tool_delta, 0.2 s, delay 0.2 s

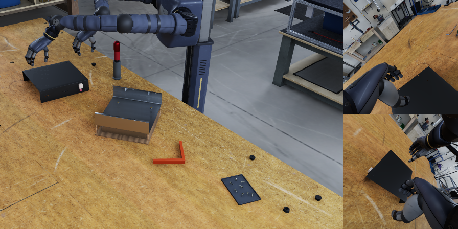R -381 991 2056, -3 98 18, -87 6 -48, 55, tips 15 12 125, 21 82 125, 4 82 125, -12 82 122, -27 84 109. L -588 988 1916, -5 100 5, 87 2 49, 55, tips 15 -12 125, 21 -82 126, 4 -82 126, -13 -83 122, -27 -84 109. Base. Camera 1152, 4 55 84, 100 -6 0

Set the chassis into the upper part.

R529501494499499495500t500500500i500500499m500500500r500500500l500500500 L456501497501500494499t500499499i500500500m500500500r500500500l500500500 B500500500
